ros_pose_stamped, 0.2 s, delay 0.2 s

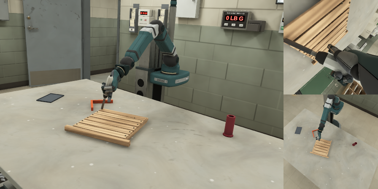R 107 -769 152, -52 -81 -28, 84 -41 -35, 0, tips 65 96 79, 21 32 70, 5 34 59. Base. Camera 977 -1580 501, -57 77 -29, 79 60 6
pose: {position: {x: 0.1069, y: -0.7694, z: 0.1516}, orientation: {x: 0.619, y: 0.509, z: -0.569, w: 0.186}}
gripper: {position: 0.0000}
thumb: {thumb_x: 0.0653, thumb_y: 0.0958, thumb_z: 0.0788}
index: {index_x: 0.0215, index_y: 0.0324, index_z: 0.0701}
middle: {middle_x: 0.0053, middle_y: 0.0339, middle_z: 0.0592}
base: {forward: 0.0000, left: 0.0000, turn_left: 0.000}

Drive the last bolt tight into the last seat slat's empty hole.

pose: {position: {x: 0.1300, y: -0.7766, z: 0.1497}, orientation: {x: 0.561, y: 0.575, z: -0.575, w: 0.151}}
thumb: {thumb_x: 0.0642, thumb_y: 0.0956, thumb_z: 0.0804}
index: {index_x: 0.0215, index_y: 0.0347, index_z: 0.0629}
middle: {middle_x: 0.0053, middle_y: 0.0384, middle_z: 0.0547}
